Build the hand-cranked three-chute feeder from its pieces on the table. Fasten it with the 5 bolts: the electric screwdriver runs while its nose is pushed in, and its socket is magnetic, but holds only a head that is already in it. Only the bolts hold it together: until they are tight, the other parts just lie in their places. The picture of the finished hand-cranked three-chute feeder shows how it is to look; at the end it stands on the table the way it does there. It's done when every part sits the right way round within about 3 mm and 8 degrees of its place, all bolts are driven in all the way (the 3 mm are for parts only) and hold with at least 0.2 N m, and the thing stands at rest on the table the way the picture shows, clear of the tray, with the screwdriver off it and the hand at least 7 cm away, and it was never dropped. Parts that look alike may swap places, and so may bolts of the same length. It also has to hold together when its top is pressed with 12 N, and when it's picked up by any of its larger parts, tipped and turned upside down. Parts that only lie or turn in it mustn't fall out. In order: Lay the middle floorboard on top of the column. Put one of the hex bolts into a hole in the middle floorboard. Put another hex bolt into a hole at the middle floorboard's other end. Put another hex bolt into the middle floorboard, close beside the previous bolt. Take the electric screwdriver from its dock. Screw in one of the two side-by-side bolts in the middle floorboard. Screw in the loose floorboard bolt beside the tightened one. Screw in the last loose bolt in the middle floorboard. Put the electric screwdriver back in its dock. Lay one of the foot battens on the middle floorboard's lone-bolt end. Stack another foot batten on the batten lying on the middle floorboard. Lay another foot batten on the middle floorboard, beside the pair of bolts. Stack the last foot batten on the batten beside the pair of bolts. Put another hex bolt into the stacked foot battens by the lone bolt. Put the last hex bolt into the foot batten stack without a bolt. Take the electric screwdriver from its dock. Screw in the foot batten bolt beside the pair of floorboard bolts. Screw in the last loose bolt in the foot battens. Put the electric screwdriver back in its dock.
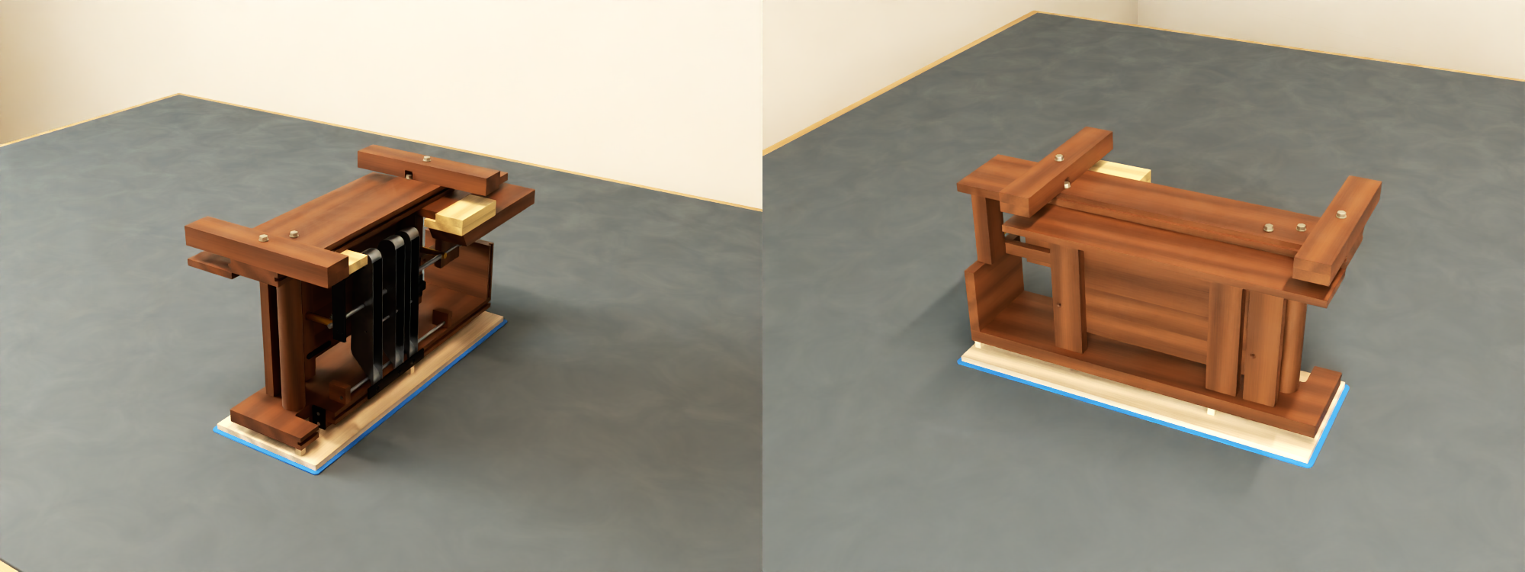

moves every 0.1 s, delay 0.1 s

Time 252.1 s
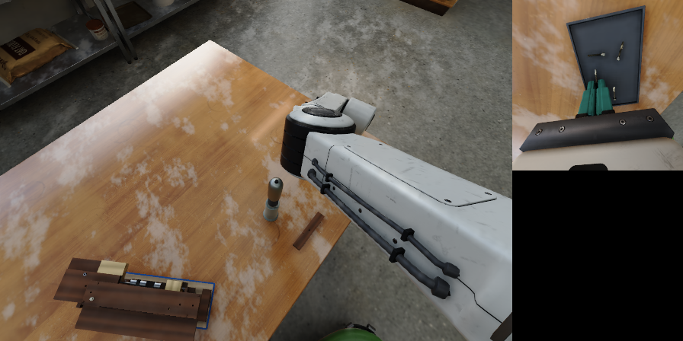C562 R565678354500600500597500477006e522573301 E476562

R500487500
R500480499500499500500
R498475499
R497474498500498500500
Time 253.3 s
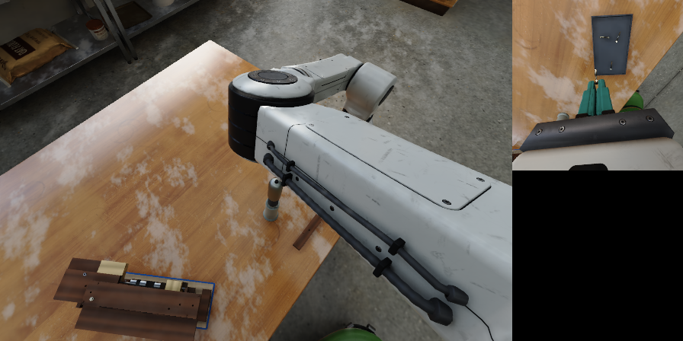C562 R561649349500600501600500490006e502555298 E476562

R492465490500494500500
R493466491500493500500
R493467492499493500500e487479494
R490466491499493500500
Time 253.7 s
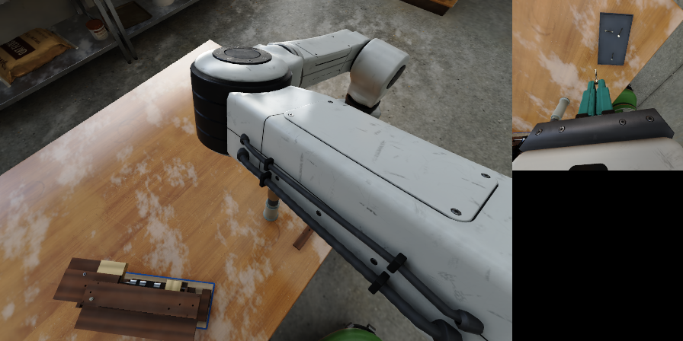C562 R557632344500600501600500501006e495546296 E476562

R488465489500491500500
R486467486500489500500
R485471484499488500500
R482477481499486500500e481484481
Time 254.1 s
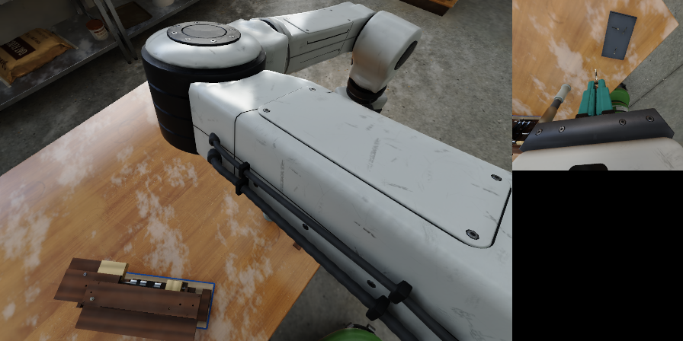C562 R552618339500600501599500514006e488538291 E476562

R481484480500486500500
R481490481500486500500
R482495482500486500500
R483498482500487500500
